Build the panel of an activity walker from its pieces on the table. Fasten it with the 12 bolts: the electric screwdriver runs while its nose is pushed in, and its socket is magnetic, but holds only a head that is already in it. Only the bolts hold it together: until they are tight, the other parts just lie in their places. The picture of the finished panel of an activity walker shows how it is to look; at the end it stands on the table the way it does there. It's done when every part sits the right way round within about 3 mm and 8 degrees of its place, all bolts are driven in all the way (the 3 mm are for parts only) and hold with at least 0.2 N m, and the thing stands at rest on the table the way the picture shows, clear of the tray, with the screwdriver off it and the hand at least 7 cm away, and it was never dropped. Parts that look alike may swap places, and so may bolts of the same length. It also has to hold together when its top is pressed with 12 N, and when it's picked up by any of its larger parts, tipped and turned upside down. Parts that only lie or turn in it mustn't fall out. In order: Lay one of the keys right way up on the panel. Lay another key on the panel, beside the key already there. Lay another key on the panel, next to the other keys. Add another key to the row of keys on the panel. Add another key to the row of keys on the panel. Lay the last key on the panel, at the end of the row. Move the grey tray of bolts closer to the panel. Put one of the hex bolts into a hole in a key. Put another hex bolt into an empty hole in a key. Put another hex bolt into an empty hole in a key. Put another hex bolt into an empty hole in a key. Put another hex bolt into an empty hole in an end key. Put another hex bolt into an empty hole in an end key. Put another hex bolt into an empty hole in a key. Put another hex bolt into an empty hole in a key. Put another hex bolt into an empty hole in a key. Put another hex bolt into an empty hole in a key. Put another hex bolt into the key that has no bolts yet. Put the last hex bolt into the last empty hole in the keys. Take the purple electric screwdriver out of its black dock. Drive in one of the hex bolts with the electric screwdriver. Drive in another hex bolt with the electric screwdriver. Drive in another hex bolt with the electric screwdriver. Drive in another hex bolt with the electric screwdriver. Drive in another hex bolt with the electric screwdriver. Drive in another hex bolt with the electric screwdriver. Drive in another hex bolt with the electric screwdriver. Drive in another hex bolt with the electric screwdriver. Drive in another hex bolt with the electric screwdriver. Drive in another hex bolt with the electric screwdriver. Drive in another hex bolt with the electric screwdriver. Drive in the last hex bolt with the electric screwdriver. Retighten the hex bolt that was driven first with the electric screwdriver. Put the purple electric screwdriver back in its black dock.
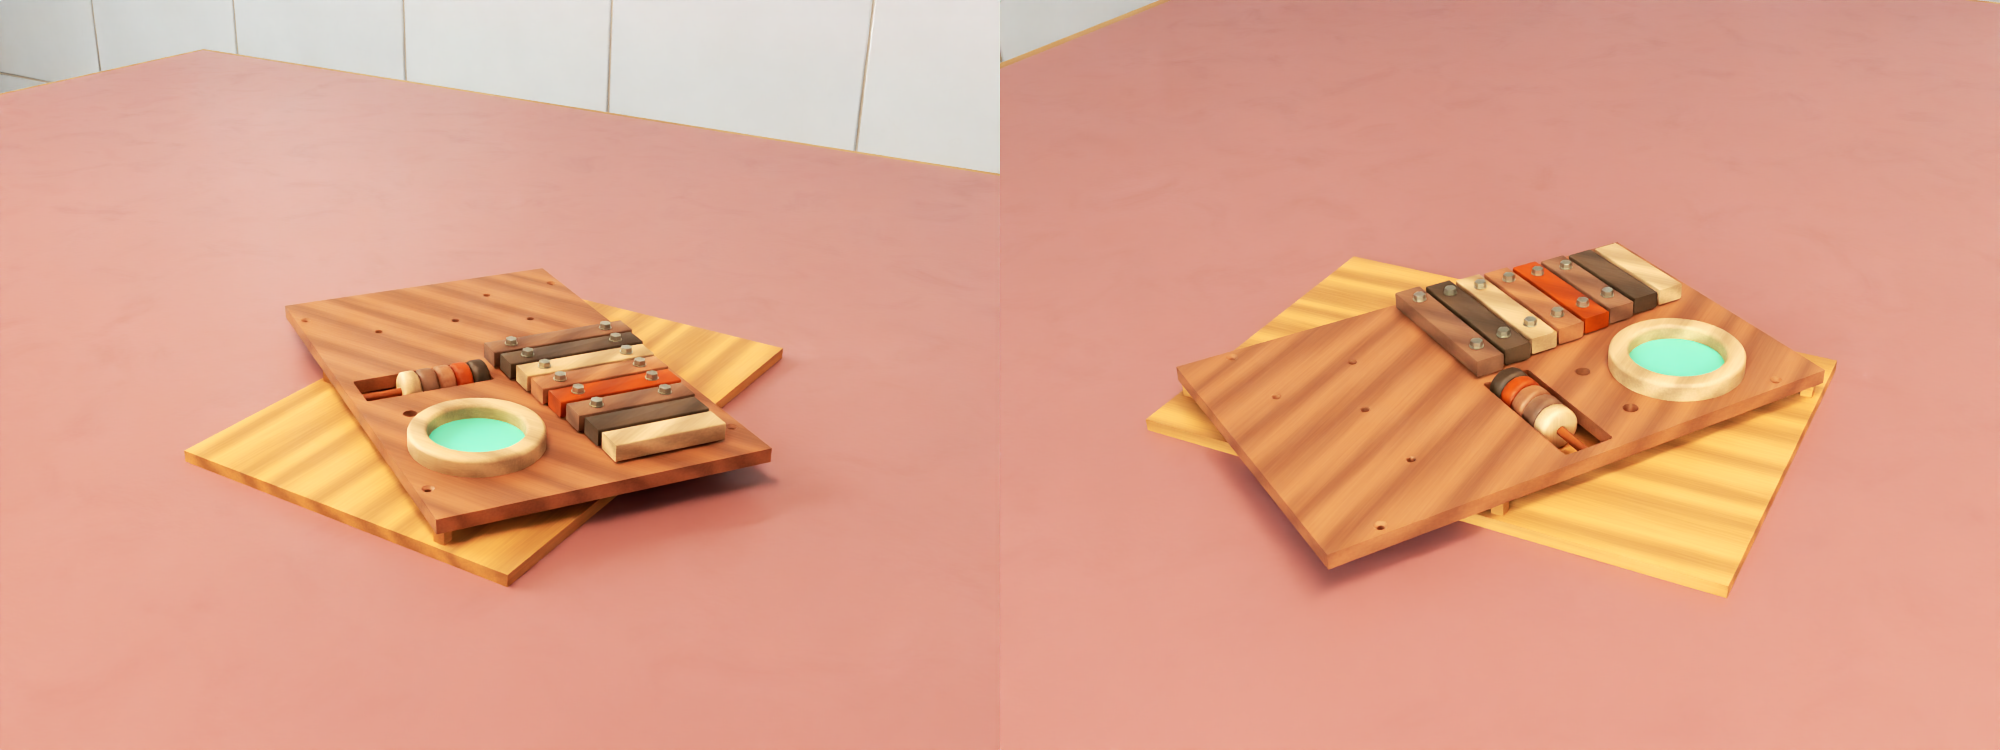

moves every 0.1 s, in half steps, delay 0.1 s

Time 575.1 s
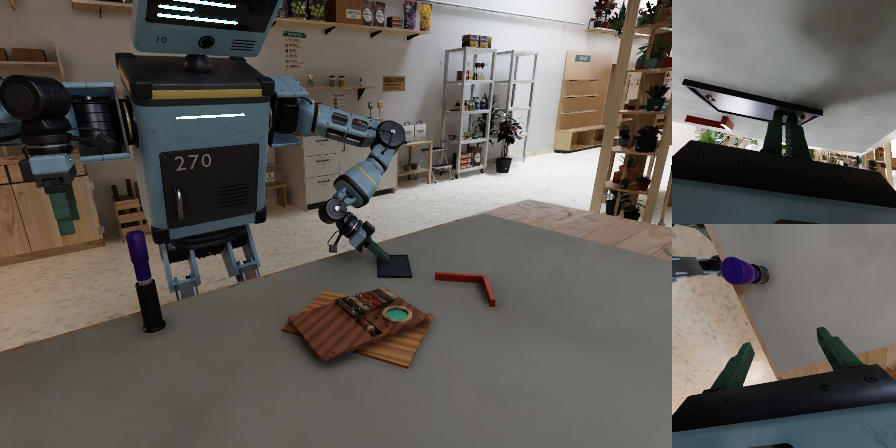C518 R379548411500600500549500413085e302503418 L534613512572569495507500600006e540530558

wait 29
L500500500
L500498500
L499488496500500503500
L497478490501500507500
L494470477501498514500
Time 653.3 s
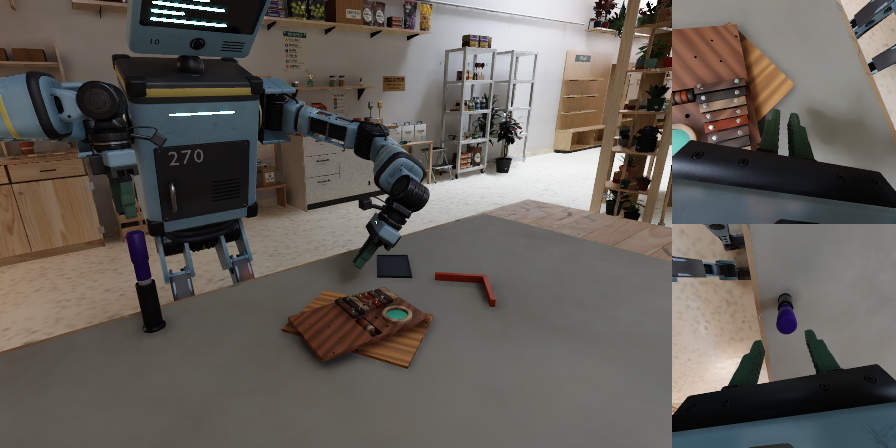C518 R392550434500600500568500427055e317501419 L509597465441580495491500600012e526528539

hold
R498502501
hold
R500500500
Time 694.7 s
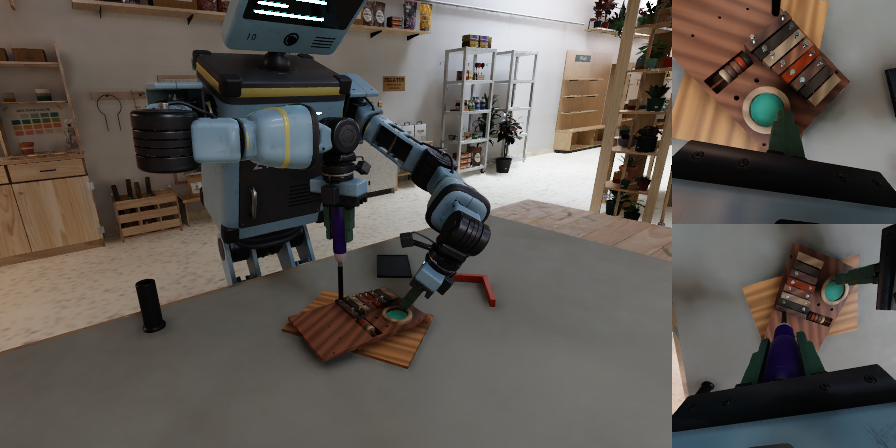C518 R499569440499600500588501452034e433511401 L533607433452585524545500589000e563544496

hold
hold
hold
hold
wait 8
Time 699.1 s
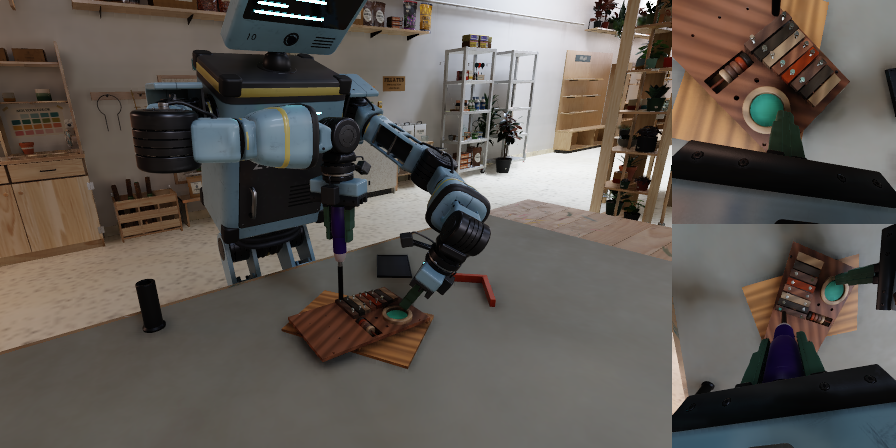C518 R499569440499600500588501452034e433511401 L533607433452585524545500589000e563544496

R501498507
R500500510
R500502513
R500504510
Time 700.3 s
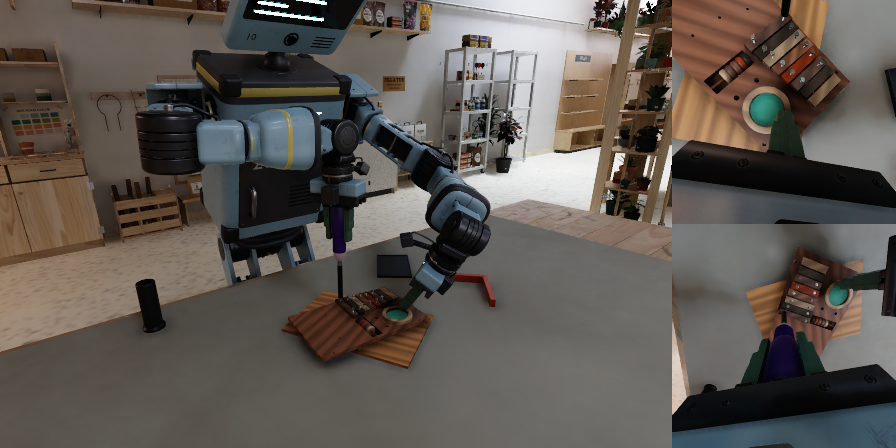C518 R499570443500600500588500452034e434511402 L533607433452585524545500589000e563544496

hold
hold
hold
hold
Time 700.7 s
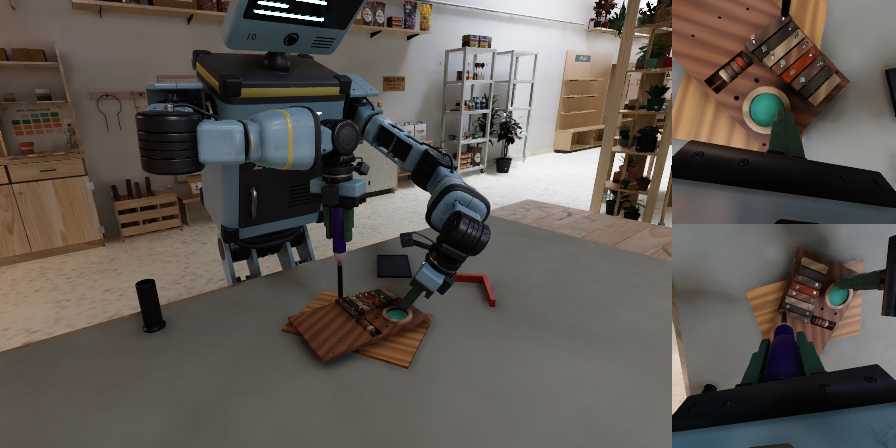C518 R499570443500600500588500452034e434511402 L533607433452585524545500589000e563544496

hold
hold
hold
hold
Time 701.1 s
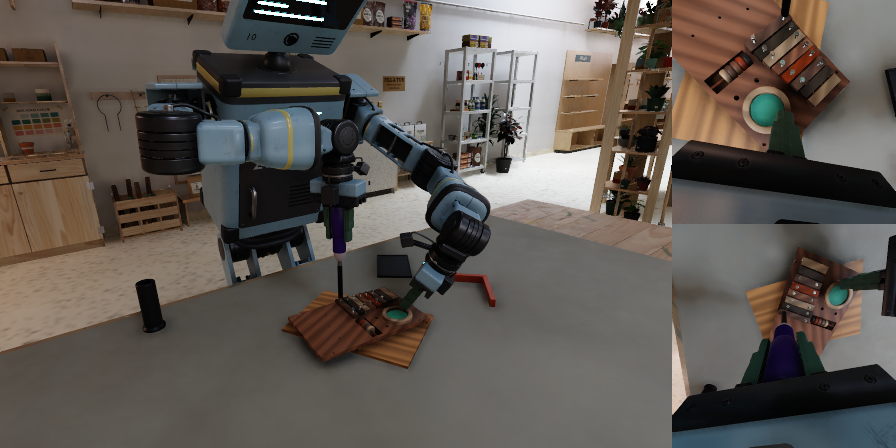C518 R499570443500600500588500452034e434511402 L533607433452585524545500589000e563544496

hold
hold
hold
hold
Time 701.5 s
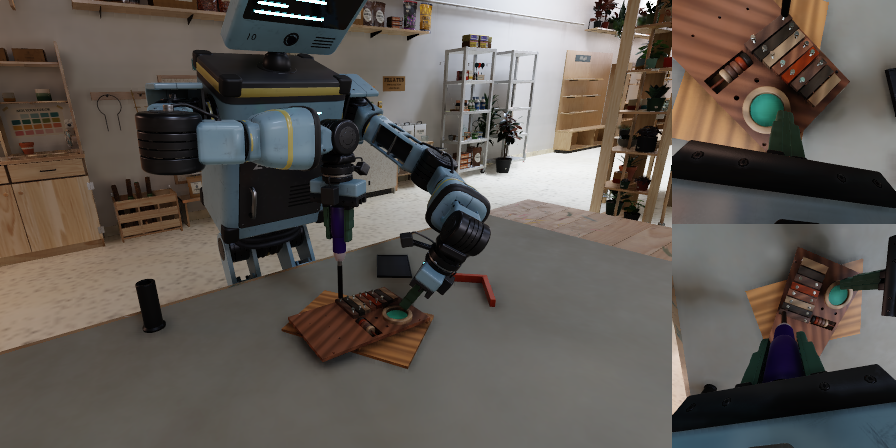C518 R499570443500600500588500452034e434511402 L533607433452585524545500589000e563544496

hold
hold
hold
hold
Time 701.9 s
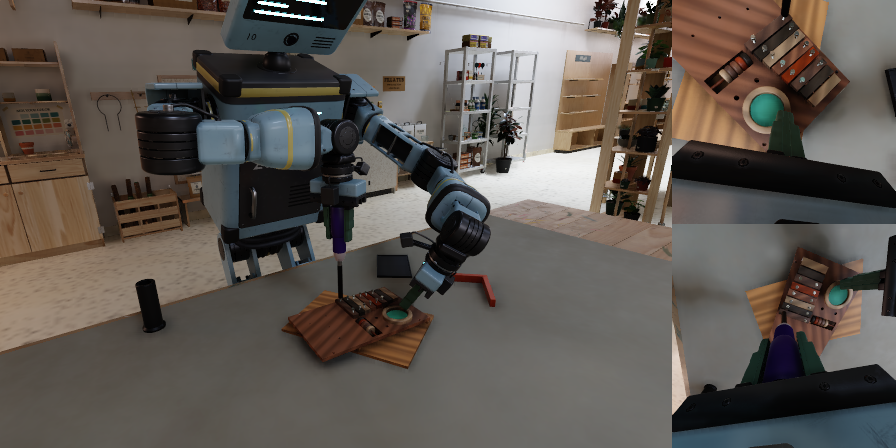C518 R499570443500600500588500452034e434511402 L533607433452585524545500589000e563544496

hold
hold
hold
hold
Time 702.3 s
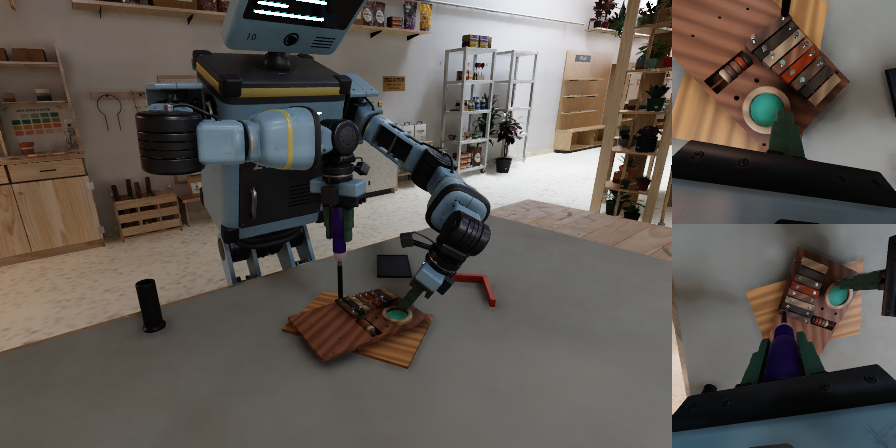C518 R499570443500600500588500452034e434511402 L533607433452585524545500589000e563544496

hold
hold
hold
hold
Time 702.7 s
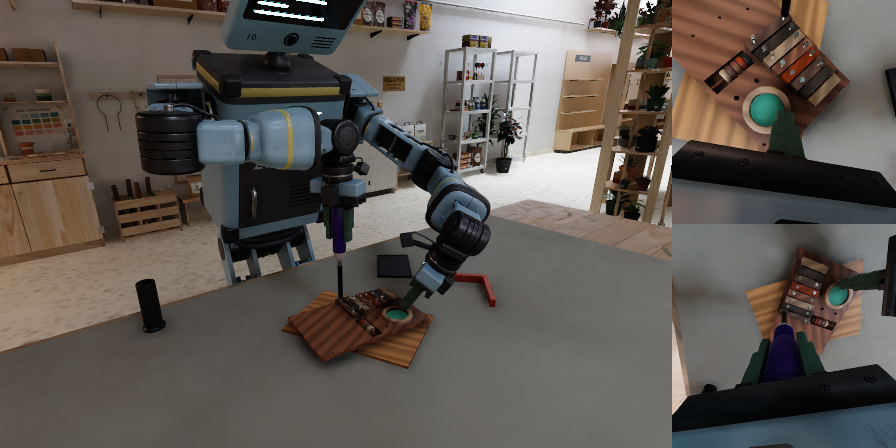C518 R499570443500600500588500452034e434511402 L533607433452585524545500589000e563544496

hold
hold
hold
hold
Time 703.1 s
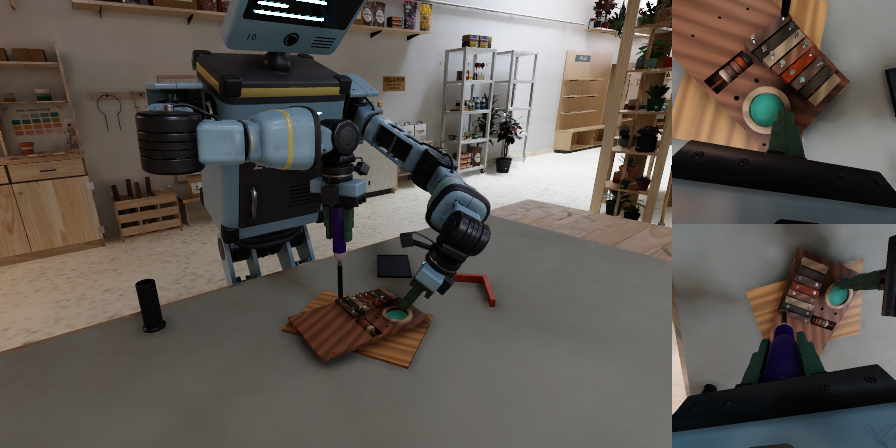C518 R499570443500600500588500452034e434511402 L533607433452585524545500589000e563544496

hold
hold
hold
R500500497500504500500
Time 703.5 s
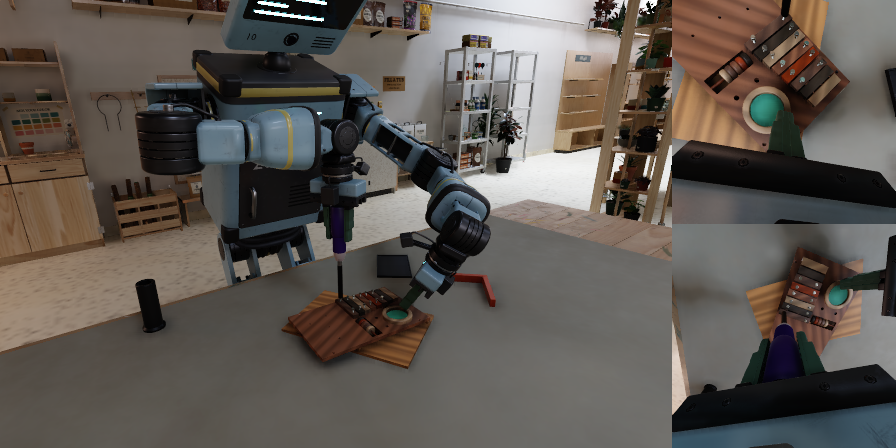C518 R499570443500600500588500452034e434511402 L533607433452585524545500589000e563544496

R500500497500516500500
R500502497500530500500
R502502499500536500500
R502502499498536501500
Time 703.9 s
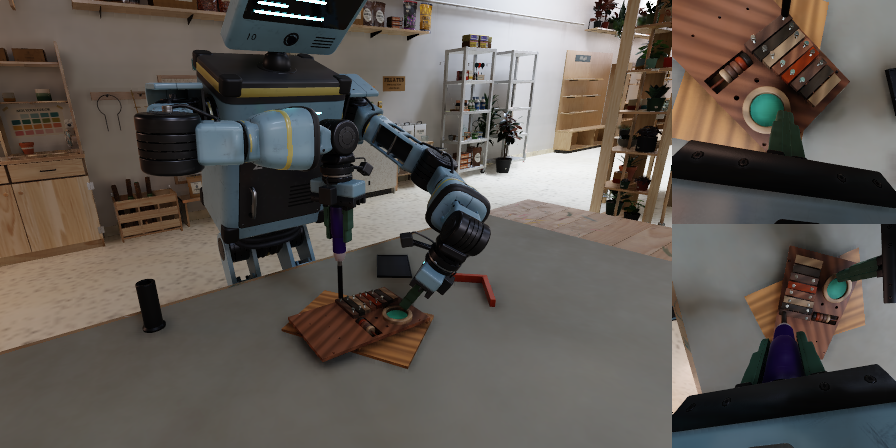C518 R499570443500600501579500439034e434512402 L533607433452585524545500589000e563544496

R500500497500536503500
R502500496501536502500
R500502497500536500500
R500502497498536501500
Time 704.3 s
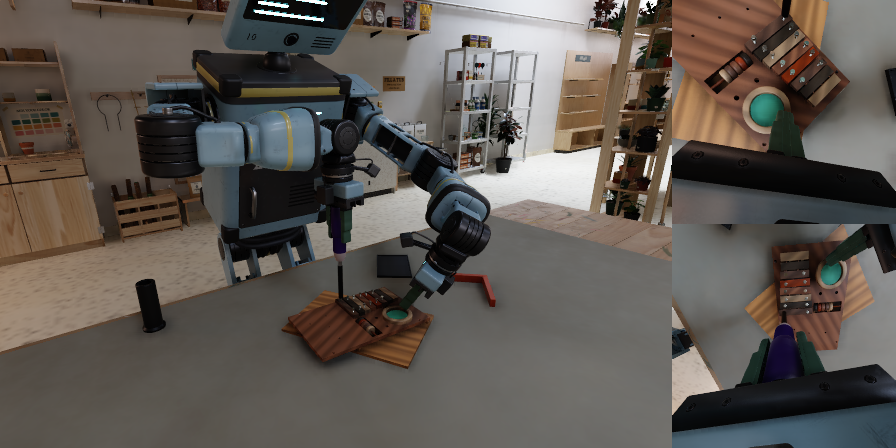C518 R499570443500600501556501417034e434513402 L533607433452585524545500589000e563544496

R500502497498536501500
R500502497498536501500
R500502497500536500500
R500502497500536500500e500496500
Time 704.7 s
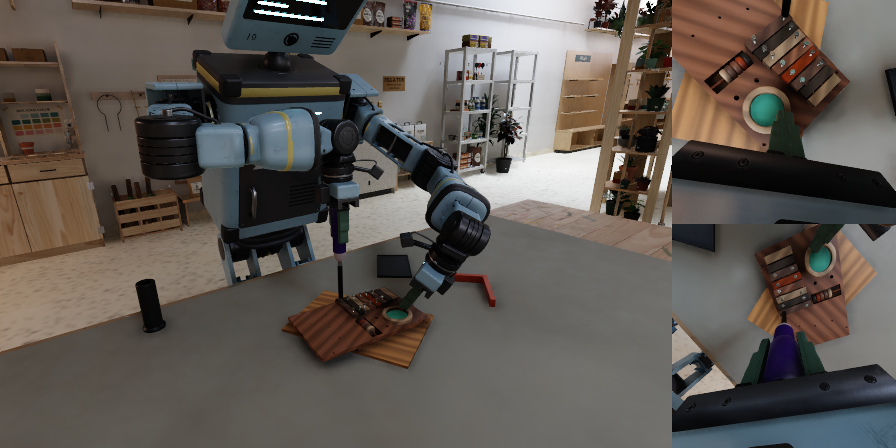C518 R499570443500600501531501405034e434513402 L533607433452585524545500589000e563544496

R502500499498536501500
R502500499498536501500
R500500497500536500500
R500500497500532500500
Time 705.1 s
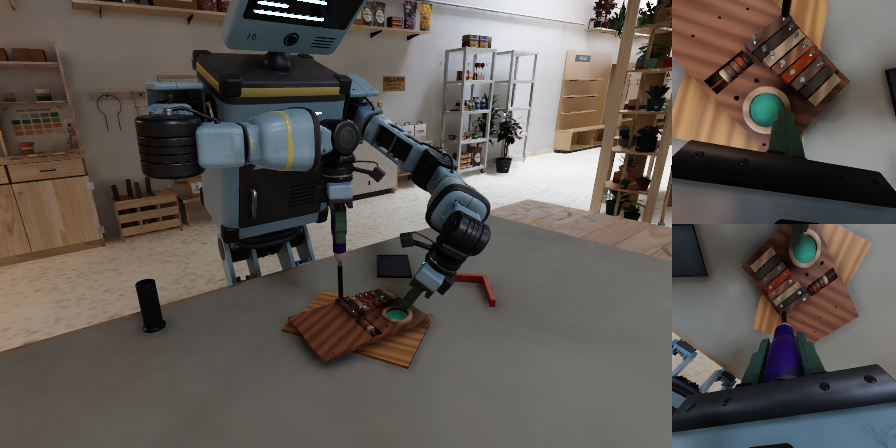C518 R499570443500600501503501400034e434513402 L533607433452585524545500589000e563544496

R500500497498518501500
R502500499498506501500
hold
hold
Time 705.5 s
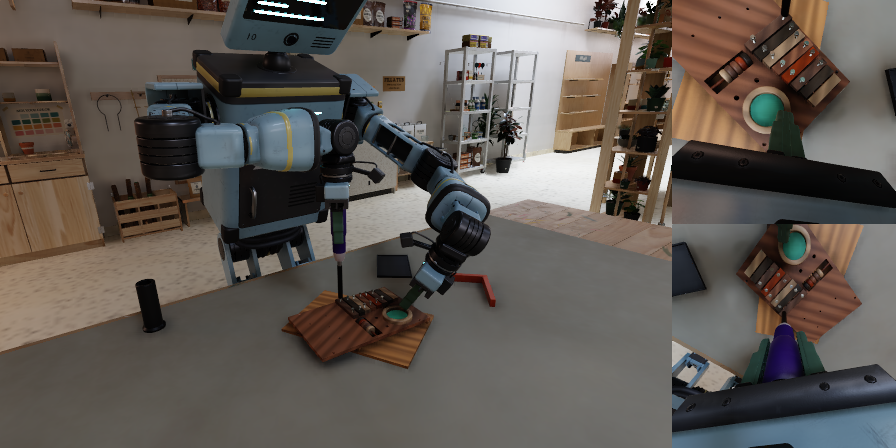C518 R499570443500600500495500400034e434513402 L533607433452585524545500589000e563544496

hold
hold
hold
hold
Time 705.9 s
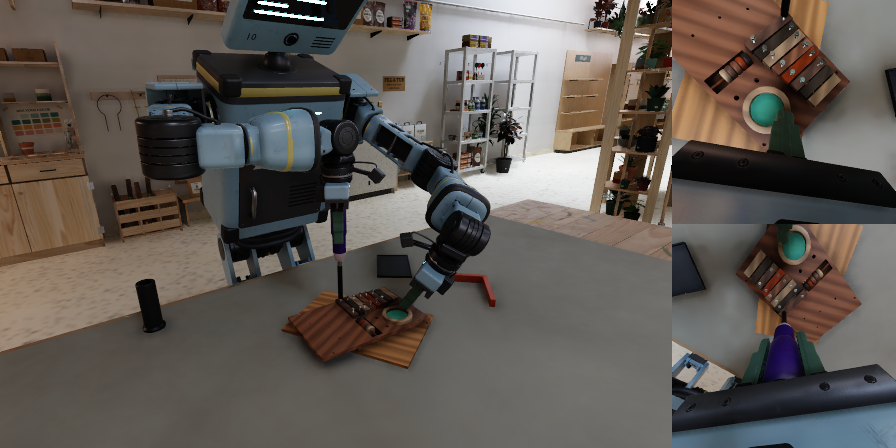C518 R499570443500600500495500400034e434513402 L533607433452585524545500589000e563544496

hold
hold
hold
hold
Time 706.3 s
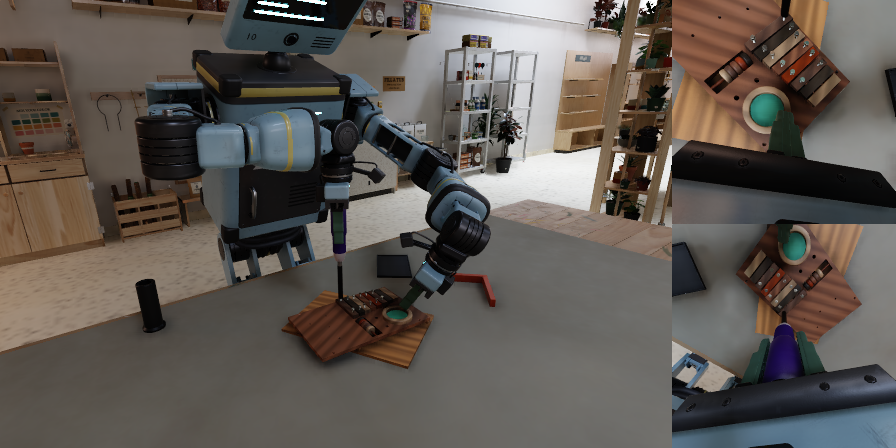C518 R499570443500600500495500400034e434513402 L533607433452585524545500589000e563544496

R500500497
hold
hold
hold
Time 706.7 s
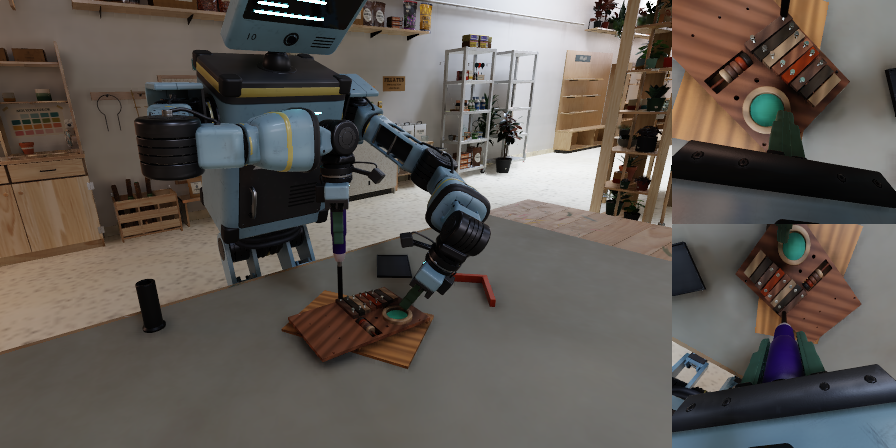C518 R499571443500600500495500400034e434513402 L533607433452585524545500589000e563544496

hold
hold
hold
hold
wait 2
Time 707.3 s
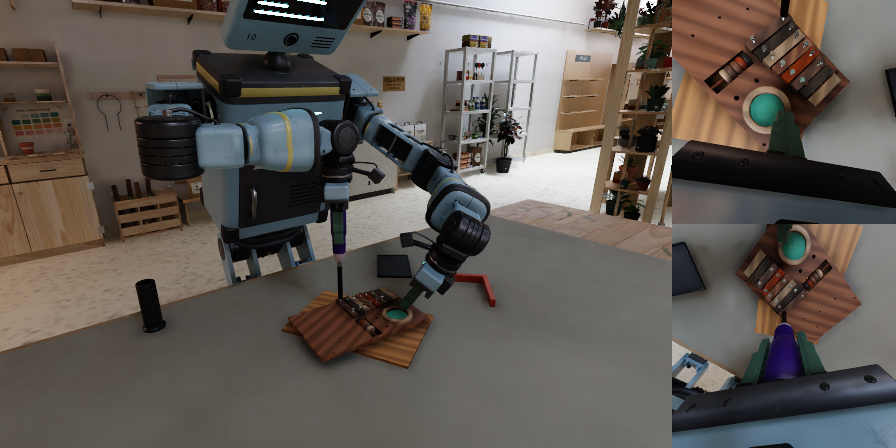C518 R499571443500600500495500400034e434513402 L533607433452585524545500589000e563544496

hold
hold
hold
hold
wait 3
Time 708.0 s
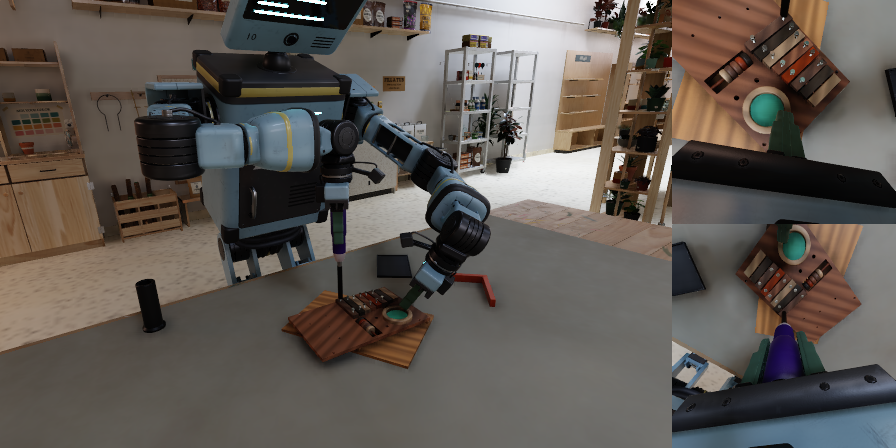C518 R499571443500600500495500400034e434513402 L533607433452585524545500589000e563544496

hold
hold
hold
hold
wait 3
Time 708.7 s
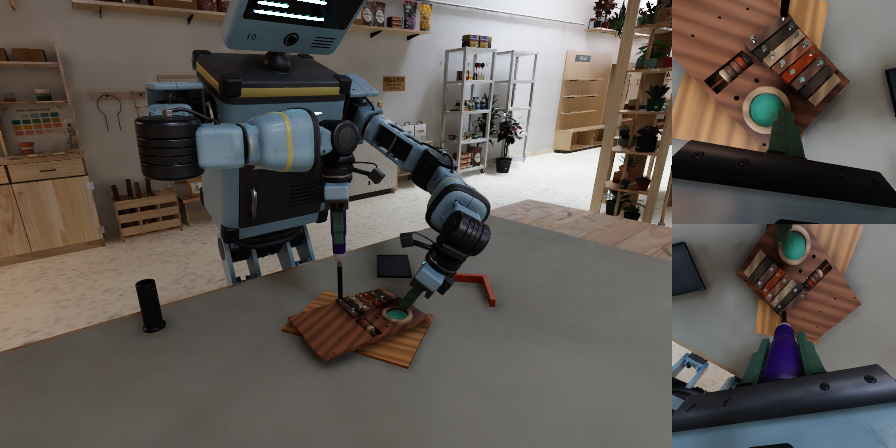C518 R499571443500600500495500400034e434513402 L533607433452585524545500589000e563544496

hold
hold
hold
hold
hold
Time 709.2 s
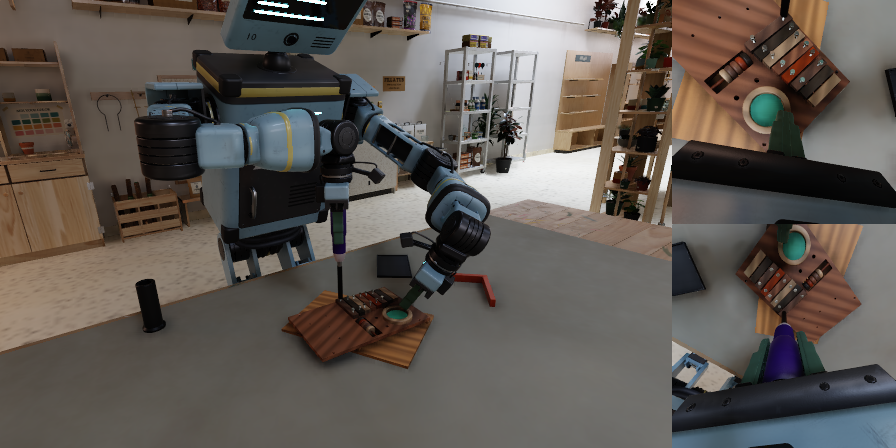C518 R499571443500600500495500400034e434513402 L533607433452585524545500589000e563544496

hold
hold
hold
hold
hold
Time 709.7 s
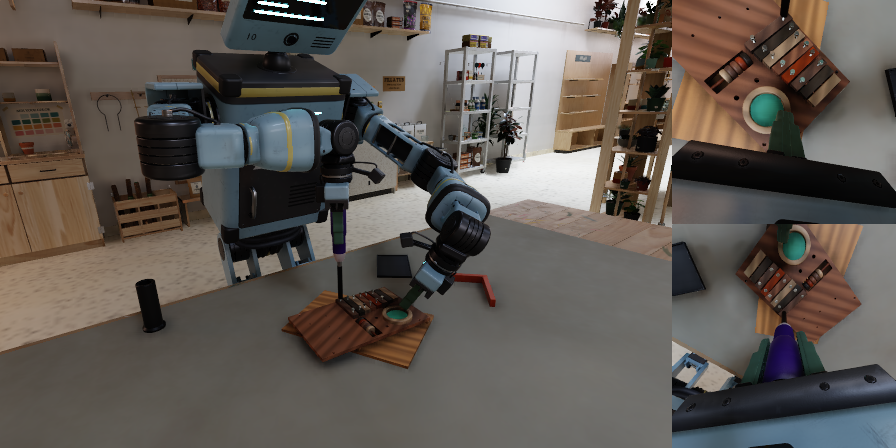C518 R499571443500600500495500400034e434513402 L533607433452585524545500589000e563544496

hold
hold
hold
hold
hold
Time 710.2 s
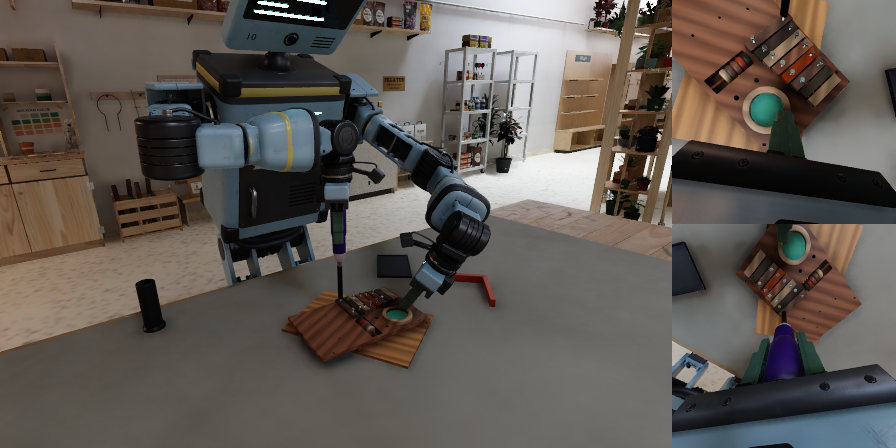C518 R499571443500600500495500400034e434513402 L533607433452585524545500589000e563544496

hold
hold
hold
hold
hold
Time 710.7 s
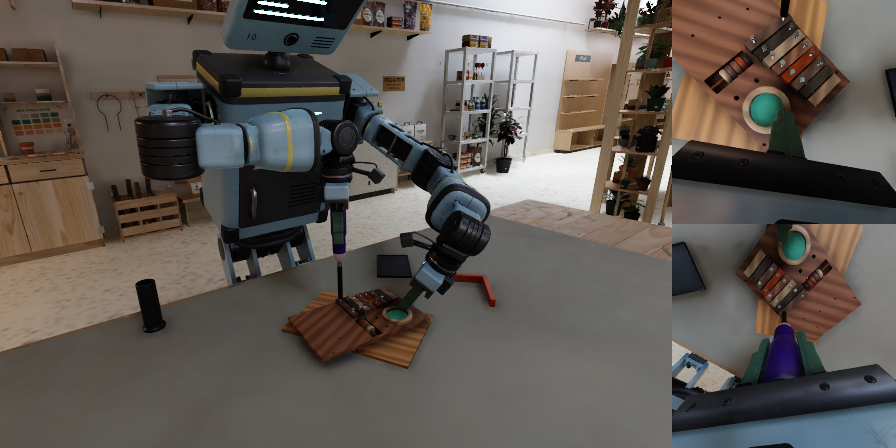C518 R499571443500600500495500400034e434513402 L533607433452585524545500589000e563544496

hold
hold
hold
hold
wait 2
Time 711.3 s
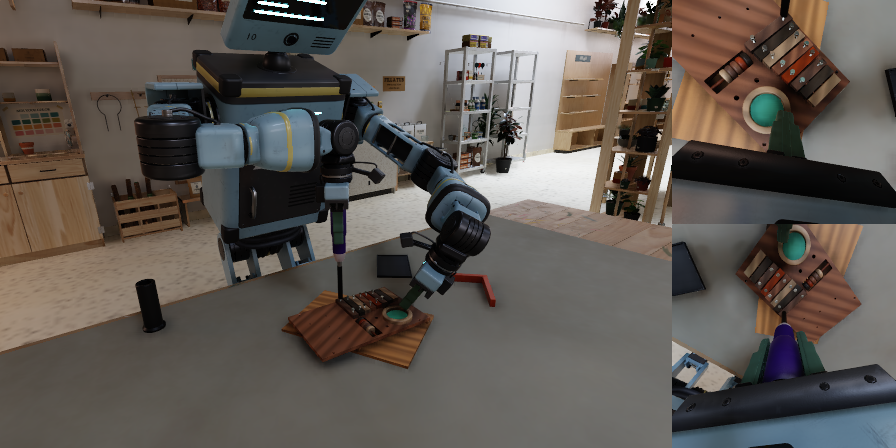C518 R499571443500600500495500400034e434513402 L533607433452585524545500589000e563544496

hold
hold
hold
hold
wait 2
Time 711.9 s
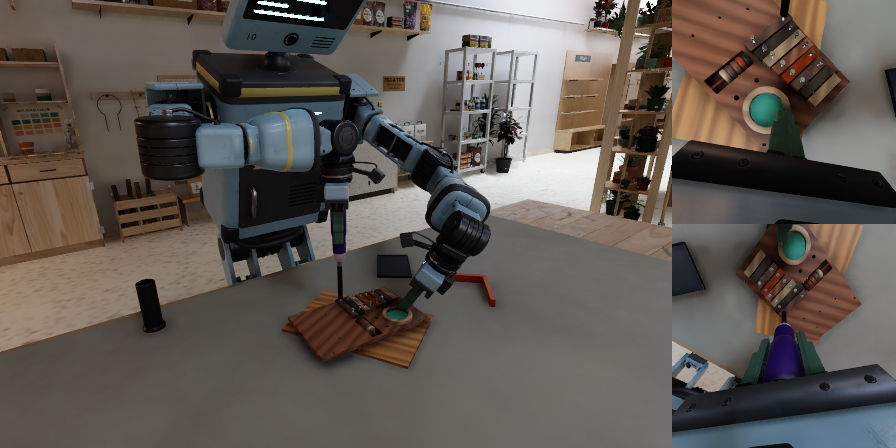C518 R499571443500600500495500400034e434513402 L533607433452585524545500589000e563544496

R500498497
hold
hold
R500500497
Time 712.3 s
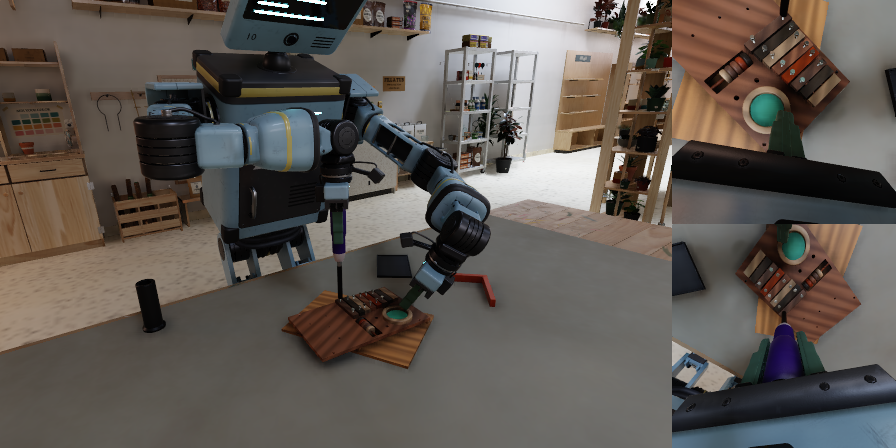C518 R499570443500600500495500400034e434513402 L533607433452585524545500589000e563544496

hold
hold
R502502499
hold
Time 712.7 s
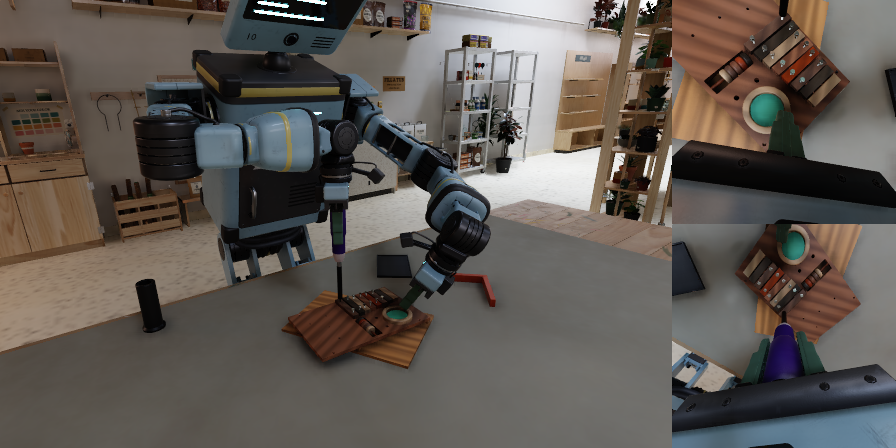C518 R499571442500600500495500400034e434513402 L533607433452585524545500589000e563544496

R502502499
R502500499
hold
hold
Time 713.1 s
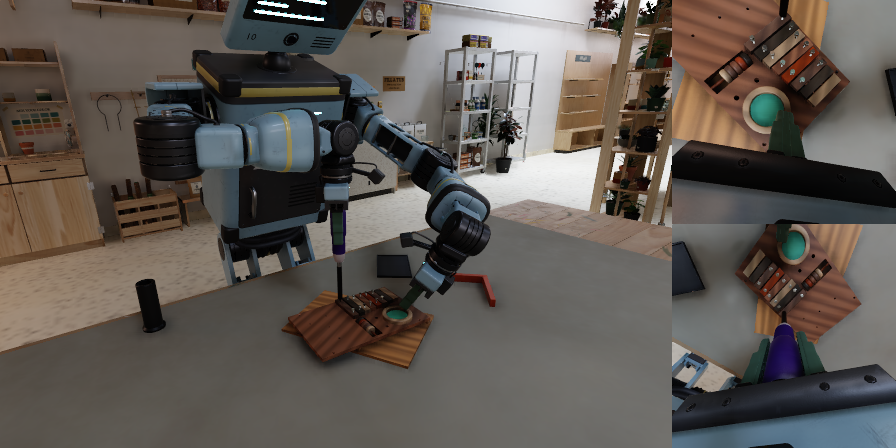C518 R499571443500600500495500400034e434513402 L533607433452585524545500589000e563544496

hold
hold
hold
hold
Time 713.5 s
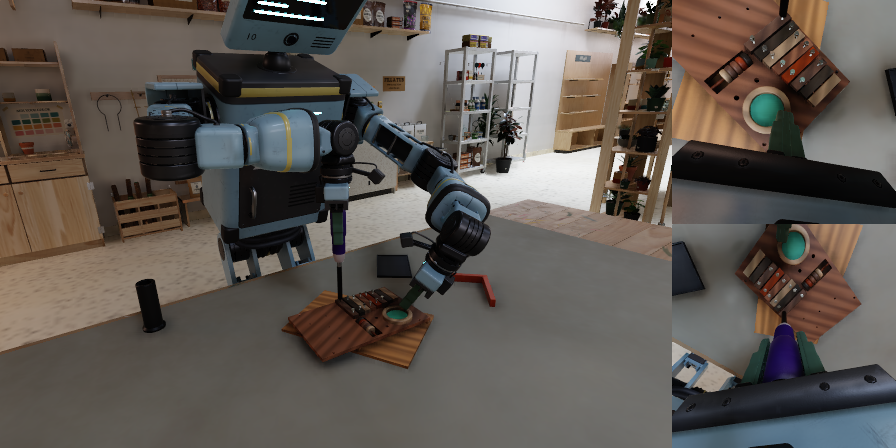C518 R499571443500600500495500400034e434513402 L533607433452585524545500589000e563544496

hold
hold
hold
hold
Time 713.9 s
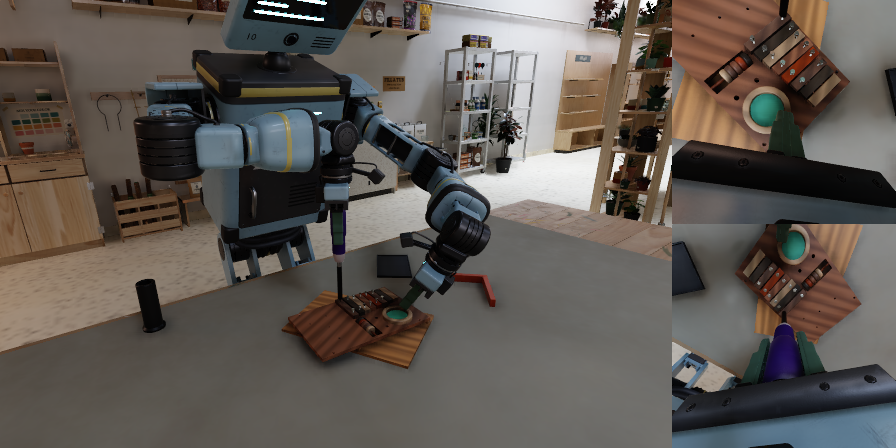C518 R499571443500600500495500400034e434513402 L533607433452585524545500589000e563544496

hold
hold
hold
hold
hold
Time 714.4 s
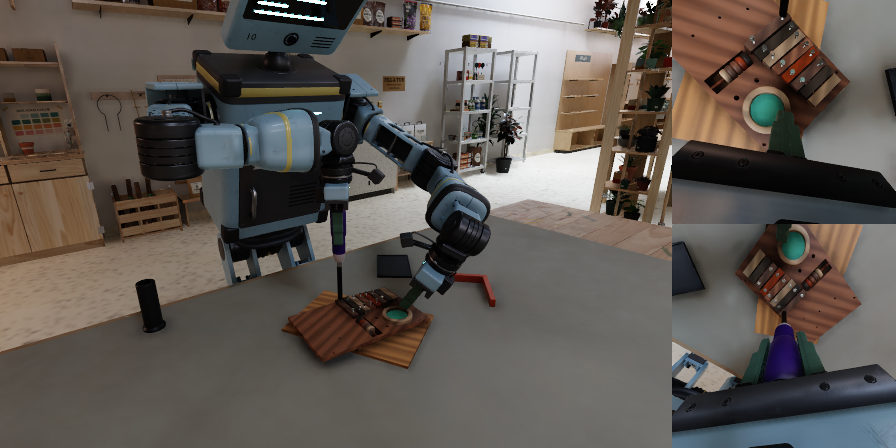C518 R499571443500600500495500400034e434513402 L533607433452585524545500589000e563544496

hold
hold
hold
hold
hold
